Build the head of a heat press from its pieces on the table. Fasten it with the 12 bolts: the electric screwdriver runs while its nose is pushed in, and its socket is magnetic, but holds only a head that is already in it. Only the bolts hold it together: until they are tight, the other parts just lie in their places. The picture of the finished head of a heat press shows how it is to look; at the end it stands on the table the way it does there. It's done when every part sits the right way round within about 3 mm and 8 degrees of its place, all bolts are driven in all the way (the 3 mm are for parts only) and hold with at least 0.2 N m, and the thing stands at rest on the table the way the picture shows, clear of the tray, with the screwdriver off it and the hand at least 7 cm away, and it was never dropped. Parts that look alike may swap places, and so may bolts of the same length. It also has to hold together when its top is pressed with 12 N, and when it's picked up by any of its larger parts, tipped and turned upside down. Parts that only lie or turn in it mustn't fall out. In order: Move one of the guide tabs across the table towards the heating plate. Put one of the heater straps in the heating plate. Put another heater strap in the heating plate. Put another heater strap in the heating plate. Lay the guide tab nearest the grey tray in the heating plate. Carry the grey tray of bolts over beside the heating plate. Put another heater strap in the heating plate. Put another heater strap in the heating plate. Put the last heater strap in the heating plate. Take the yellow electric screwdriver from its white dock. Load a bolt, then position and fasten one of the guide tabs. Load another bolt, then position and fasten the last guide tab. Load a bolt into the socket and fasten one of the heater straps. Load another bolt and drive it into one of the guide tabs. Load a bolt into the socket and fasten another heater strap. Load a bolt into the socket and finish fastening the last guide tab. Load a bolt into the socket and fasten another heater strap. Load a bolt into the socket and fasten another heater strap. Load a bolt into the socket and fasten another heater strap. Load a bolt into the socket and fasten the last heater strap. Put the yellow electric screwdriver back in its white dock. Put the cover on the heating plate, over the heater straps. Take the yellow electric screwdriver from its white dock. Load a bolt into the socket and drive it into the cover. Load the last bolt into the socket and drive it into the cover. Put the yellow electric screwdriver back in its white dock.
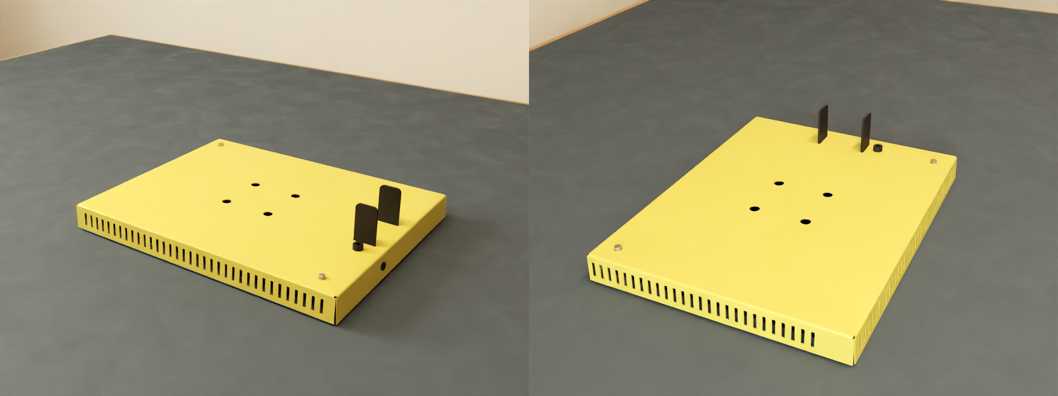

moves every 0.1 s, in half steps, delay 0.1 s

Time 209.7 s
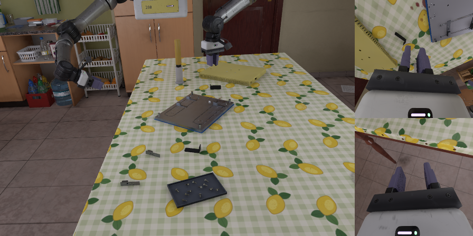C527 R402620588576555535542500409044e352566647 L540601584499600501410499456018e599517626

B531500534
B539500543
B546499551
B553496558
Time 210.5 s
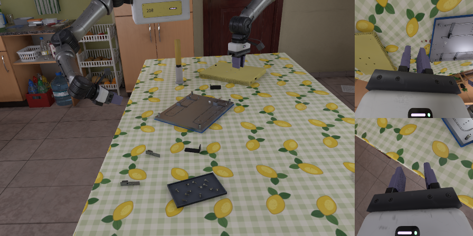C527 R436620536563555554565500424044e372566580 L570601570498600500426499433018e616517627

B569479576
B568475576
L500500500 B565471575
R499500502 B561468573
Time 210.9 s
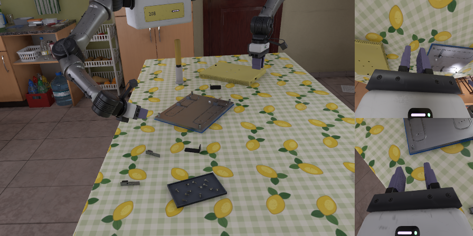C527 R462620505552555566578500438044e395567529 L587601564498600500440499420018e622517629

B555468568
B549468563
B542469557
B535472551
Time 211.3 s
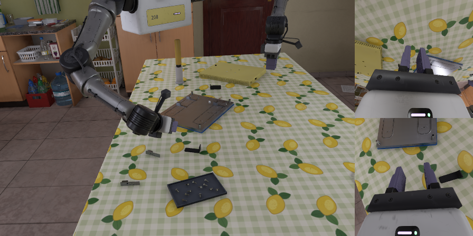C527 R494620474536555576591500458044e418566488 L602601560499600499459499409018e621517631

B528476542
B521480533
B515485524
B509491515
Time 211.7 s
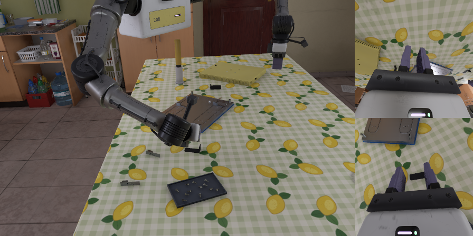C527 R511620461526555580595500469044e434566465 L608601560499600499472499404018e617517633

hold
hold
hold
hold
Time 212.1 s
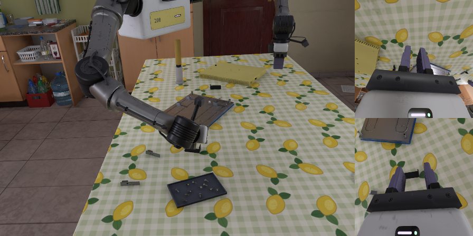C527 R515620459523555580596500472044e437566461 L609601560499600499474499403018e616517633

hold
hold
hold
hold
